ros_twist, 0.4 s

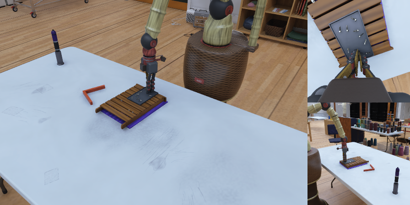R 457 -169 58, 0 0 -100, -40 -91 0, 3. Base. Camera 1427 565 828, -66 -48 -58, -59 81 0

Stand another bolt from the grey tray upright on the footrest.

twist: {linear: {x: 0.010, y: -0.004, z: 0.032}, angular: {x: 0.01, y: 0.00, z: -0.04}}
gripper: {position: 0.003}
cmd_vel: {linear: {x: 0.000, y: 0.000}, angular: {z: 0.000}}
